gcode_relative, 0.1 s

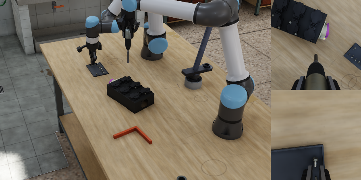R 466 -430 801, -1 -13 -99, -7 -99 13, 10. L 344 -165 1076, 0 2 -100, 64 -77 -1, 34. Camera 1084 1538 1946, -35 -76 -55, -91 41 2

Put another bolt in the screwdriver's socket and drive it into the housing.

T1 G91 G1 X0.5 Y-0.2 Z-1.8 A0.0 B0.0 C-0.5 S10.0
T2 G91 G1 X0.0 Y0.0 Z0.0 A0.0 B0.0 C0.0 S24.1
